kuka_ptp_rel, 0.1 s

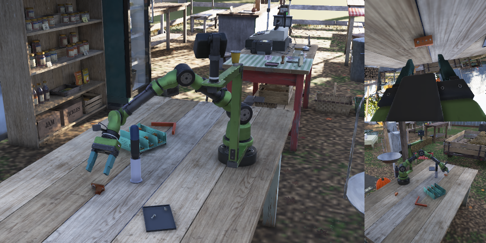R joints -43 49 -12 79 58 52 64, 428 451 79, 3 71 -71, -100 4 0, 64. Camera -346 1702 771, 32 -89 -33, -94 -34 1

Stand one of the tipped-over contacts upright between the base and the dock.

PTP_REL {A1 0.72, A2 1.24, A3 0.89, A4 -0.66, A5 0.73, A6 0.31, A7 -1.88}
